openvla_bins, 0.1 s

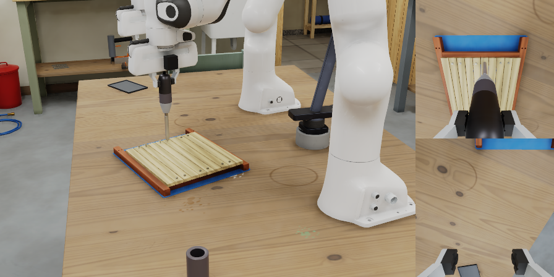R -186 -309 1638, 10 96 28, -84 23 -50, 60. L -121 -160 1412, 1 92 40, 84 -22 50, 36. Camera 625, -2 -92 -40

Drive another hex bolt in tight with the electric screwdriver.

128 128 128 128 128 128 192 128 128 128 128 128 128 0
